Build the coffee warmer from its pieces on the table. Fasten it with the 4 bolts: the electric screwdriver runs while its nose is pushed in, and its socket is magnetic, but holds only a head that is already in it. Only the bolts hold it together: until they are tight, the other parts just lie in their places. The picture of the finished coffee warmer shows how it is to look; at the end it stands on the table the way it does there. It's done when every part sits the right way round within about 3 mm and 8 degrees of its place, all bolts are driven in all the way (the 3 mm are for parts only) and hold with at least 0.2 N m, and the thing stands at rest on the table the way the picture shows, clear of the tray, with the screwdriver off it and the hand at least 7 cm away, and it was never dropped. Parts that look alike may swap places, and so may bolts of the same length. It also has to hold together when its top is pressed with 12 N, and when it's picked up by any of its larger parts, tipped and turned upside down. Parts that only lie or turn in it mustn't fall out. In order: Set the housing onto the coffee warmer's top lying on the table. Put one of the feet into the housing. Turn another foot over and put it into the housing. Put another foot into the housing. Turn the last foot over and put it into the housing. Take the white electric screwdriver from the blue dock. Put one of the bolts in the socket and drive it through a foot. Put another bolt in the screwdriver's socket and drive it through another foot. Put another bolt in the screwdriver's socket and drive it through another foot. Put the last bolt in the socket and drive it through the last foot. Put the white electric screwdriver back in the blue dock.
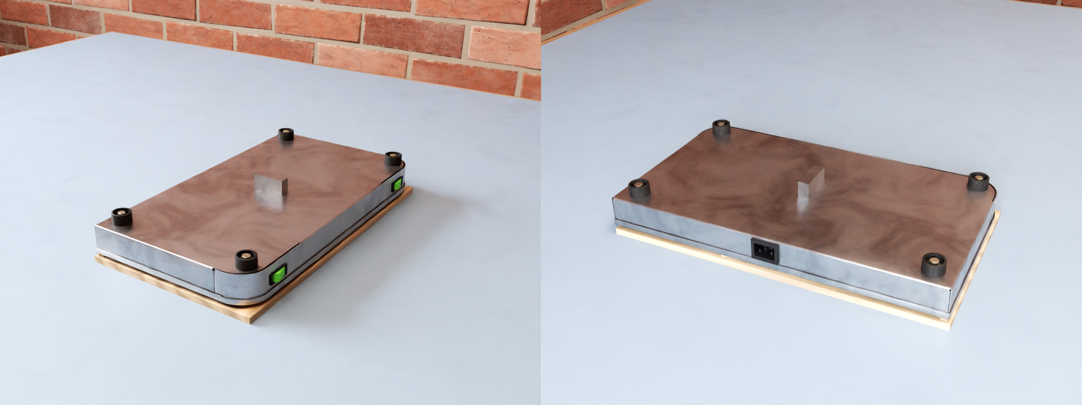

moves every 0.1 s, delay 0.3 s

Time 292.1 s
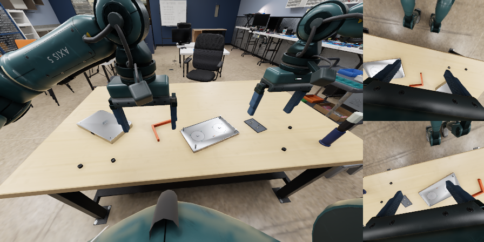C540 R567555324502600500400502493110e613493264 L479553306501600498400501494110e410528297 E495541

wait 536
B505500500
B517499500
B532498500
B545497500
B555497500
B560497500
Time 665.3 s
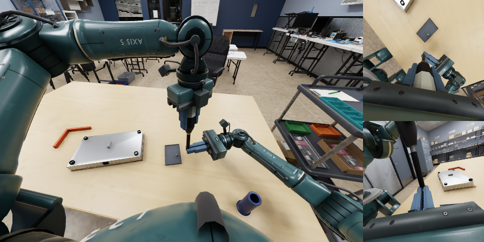C540 R505592317404500473473502596004e598589265 L507560315498600500580501560033e431511313 E510541

hold
hold
hold
hold
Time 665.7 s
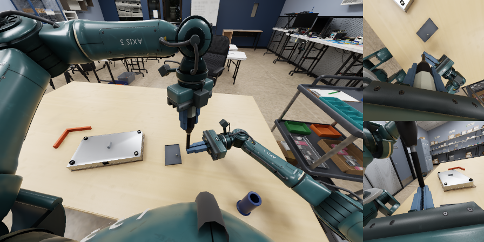C540 R505592317404501473473502596003e598589265 L507560315499600501580501560033e431511313 E510541

hold
hold
hold
L500503499500501500500
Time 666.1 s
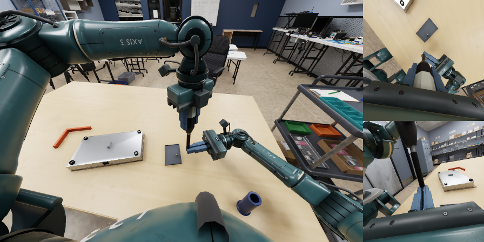C540 R505592317404500472472502596004e598589265 L507560315498600501580501560033e431511313 E510541

hold
hold
hold
hold
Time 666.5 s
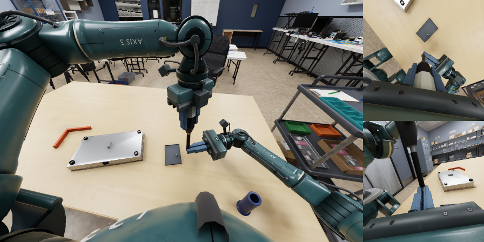C540 R505592317404500473473502596004e598589265 L507560315499600500580501560033e431511313 E510541

hold
L499504500
hold
hold
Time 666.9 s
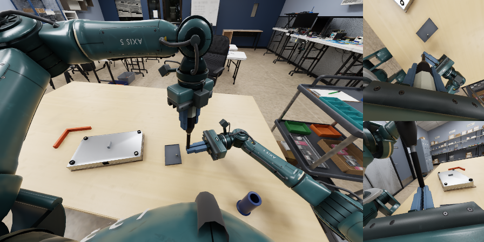C540 R505592317404500473473502596004e598589265 L507560315499600501580501560033e431511313 E510541

hold
hold
hold
hold
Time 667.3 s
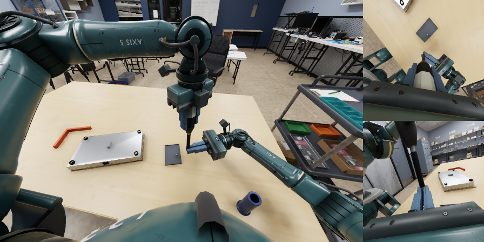C540 R505593317404501473473502596004e598589265 L507560315499600500580501560033e431511313 E510541

hold
hold
hold
hold
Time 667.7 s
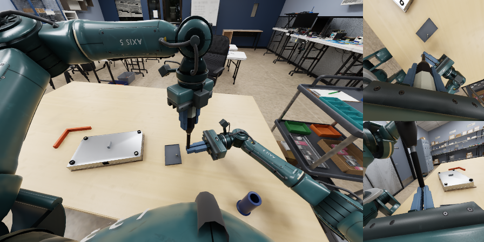C540 R505592317404501473473502596004e598589265 L507560315499600500580501560033e431511313 E510541

R500497499500500502515
R500498500500500501509 L499500499
L499495499
L501494499
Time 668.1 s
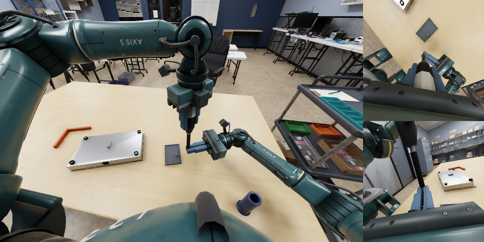C540 R505592317404500473473502596004e598589265 L507560315499600501580501560033e431511313 E510541

hold
hold
hold
R504502500 L500495500
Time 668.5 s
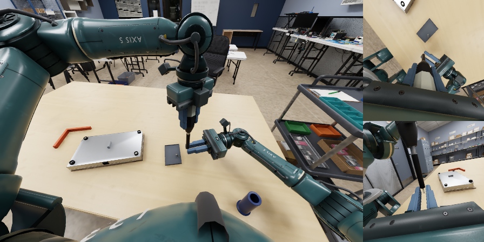C540 R505591317404500473473502596013e598589265 L507558315498600501580501559033e431510313 E510541

R509501502 L500489500
R513503505499501497500 L494489505500497500500
R514506509498503492500 L483495513500493500500
R506511511497507483500 L471504522500488500500
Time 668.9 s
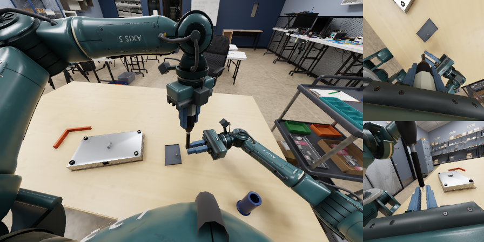C540 R507592317404500473473502596013e598589265 L507557315498600500580501559033e431509313 E510541

R494516512496511475500 L463510528500484500500
R487519512495513471500 L459513531500482500500
R487521512495513470500 L457514533500482500500
R487520512495513469500 L457514533500482501500
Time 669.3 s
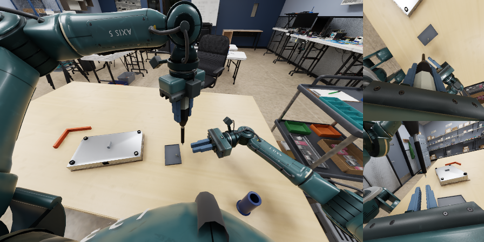C540 R510595321403516479480509598013e603583266 L499557322498600500572501569033e421511311 E510541

R488520511494513469500 L459514531500482501500
R489519511494513469500 L460515530501483500500
R490519511495513469500 L460515530501483500500
R491518511495514469500 L460516531500482500500
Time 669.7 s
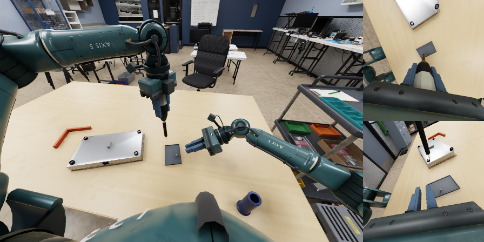C540 R504604325417555493506520598013e603569277 L481563336498600499551502586033e409517308 E510541

R492517510495514469500 L461515531500482500500
R492517509495514469500 L460515531500482500500e490506494
R491516508495514469500 L460514531500482500500
R492516507495513472500 L463512529501484500500
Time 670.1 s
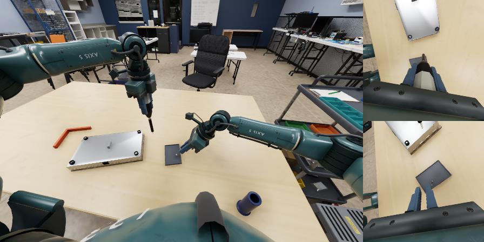C540 R500612330454589501536518591013e589555291 L462571351499600499525501597033e401522305 E510541

R494517506496510476500 L468513524501486501500
R497517503497507484500 L479513516500491501500
R498515501499503493500 L491513507500496500500
R500510500 L498509501
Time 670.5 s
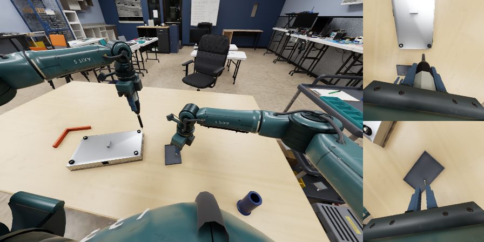C540 R497618333493600499557505582013e565549299 L446576364499600499501501600033e399524303 E510541

R500505500 L500503499
hold
hold
hold
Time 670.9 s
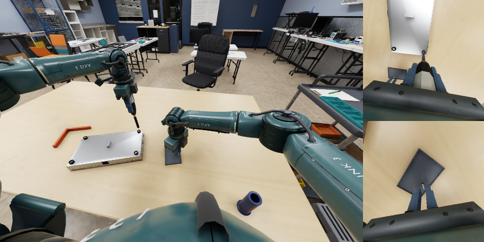C540 R496623333499600498559502580013e560551299 L443581366499600499497501600033e398526303 E510541

hold
hold
hold
hold
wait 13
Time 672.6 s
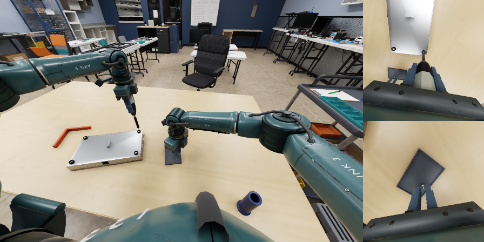C540 R496623334499600498559502581013e560551299 L443581365499600499498501600033e398526303 E510541

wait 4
L499500500
L498502500
L497503500
L498504500
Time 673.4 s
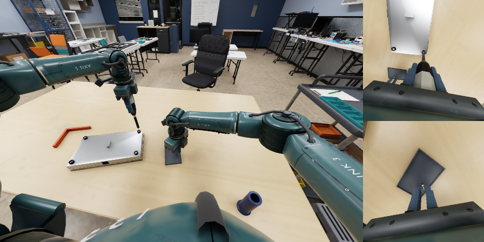C540 R496623334499600498559502581013e560551299 L443581365499600499498501600033e398526303 E510541

L499504499
L500503499
L500502500
L500501500
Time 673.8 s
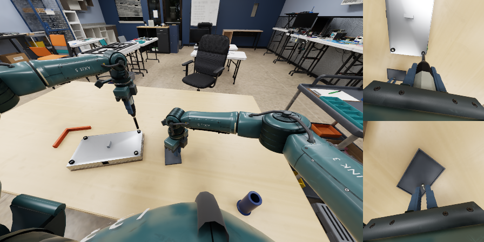C540 R496623334499600498559502581013e560551299 L442583365499600499497501600033e398527303 E510541

L500501500
L501502500
L501502500
L500499500
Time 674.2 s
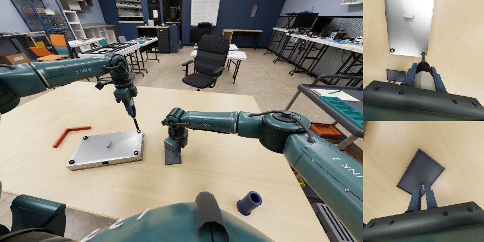C540 R496623334499600498559502581013e560551299 L442584365499600499497501600033e398528303 E510541

L500499500
hold
hold
hold
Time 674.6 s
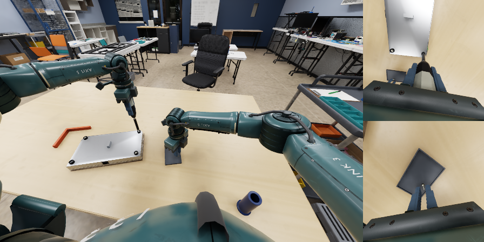C540 R496623334499600498559502581013e560551299 L442584365499600499497501600033e398528303 E510541

hold
hold
hold
hold
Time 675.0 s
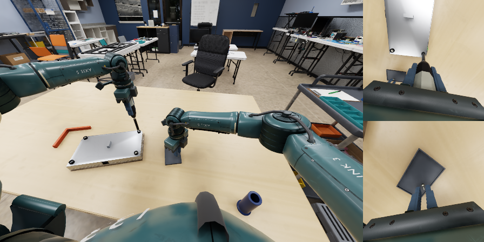C540 R496623334499600498559502581013e560551299 L442584365499600499497501600033e398528303 E510541

hold
hold
hold
hold
